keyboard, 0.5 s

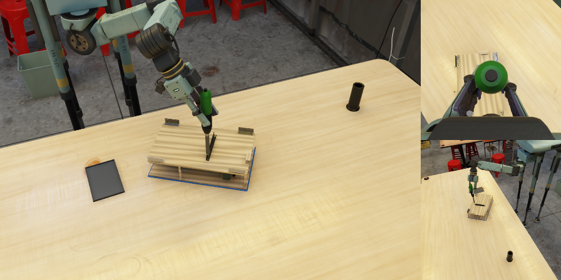R -31 712 862, 50 85 -16, -30 0 -95, 30. Base. Camera 1713, -2 68 73, 100 3 0

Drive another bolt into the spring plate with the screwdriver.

> d2 f11 x29
